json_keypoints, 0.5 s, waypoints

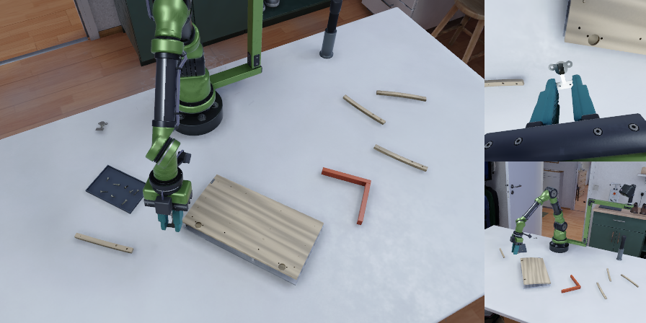R 370 -205 95, 19 -13 -97, 57 82 0, 22. Camera 854 -260 967, -53 26 -81, 45 90 0
{"arm": {"points": [346.9, -189.2, 211.3, 357.9, -222.6, 94.6, 381.6, -188.1, 94.5]}}

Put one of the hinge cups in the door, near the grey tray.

{"arm": {"points": [350.4, -151.6, 197.8, 360.6, -182.9, 82.0, 377.1, -171.5, 82.1]}}
